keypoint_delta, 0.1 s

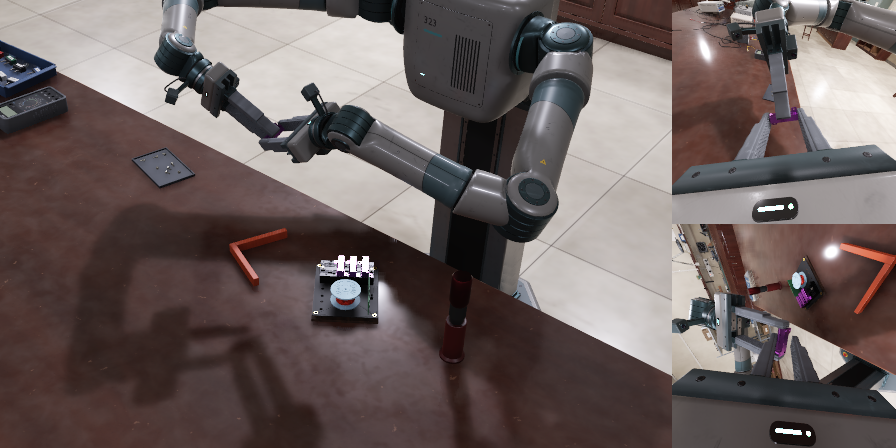R -112 956 1596, 78 46 -44, -19 83 53, 26. L -102 953 1586, -57 46 68, 60 -32 73, 49. Base. Camera 1217, 1 60 80, 100 -2 0

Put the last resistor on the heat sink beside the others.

R500499500503493496500505503 L500501500494504494505498507 B500500500
